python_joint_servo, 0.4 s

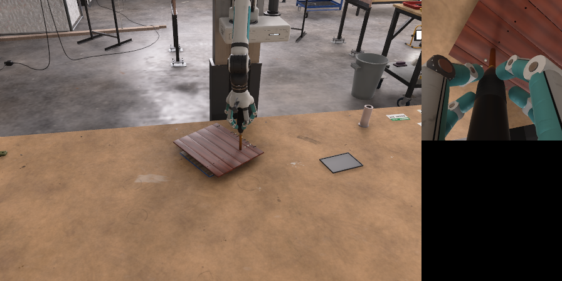R joints 14 51 92 6 39 148, 616 -121 171, -1 8 -100, -97 -22 0, 40, tips 0 -29 146, 25 -12 145, 20 20 145, -12 25 145, -28 -4 146. Torso joints 822. Base. Camera 1743 -397 864, -82 11 -56, 14 99 0
arm.servo_j([0.245, 0.892, 1.598, 0.104, 0.687, 2.584])
arm.gripper.move(0.040)
arm.move_thumb(0.000, -0.029, 0.146)
arm.move_index(0.025, -0.012, 0.145)
arm.move_middle(0.020, 0.020, 0.145)
arm.move_ring(-0.012, 0.025, 0.145)
arm.move_little(-0.028, -0.004, 0.146)
torso.move(0.822)
base.move(0.000, 0.000, 0.000)

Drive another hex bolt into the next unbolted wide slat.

arm.servo_j([0.229, 0.896, 1.583, 0.073, 0.703, 2.625])
arm.gripper.move(0.022)
arm.move_thumb(0.000, -0.019, 0.143)
arm.move_index(0.015, -0.005, 0.141)
arm.move_middle(0.009, 0.012, 0.142)
arm.move_ring(-0.009, 0.013, 0.142)
arm.move_little(-0.014, -0.005, 0.142)
